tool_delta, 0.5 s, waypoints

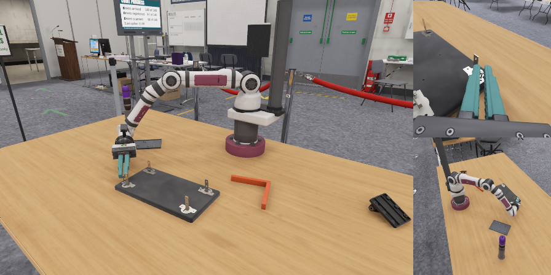R -276 430 741, 22 26 -94, -97 0 -22, 6. Camera 1232, 0 38 93, 100 0 0

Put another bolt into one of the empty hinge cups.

R496500501500500500494
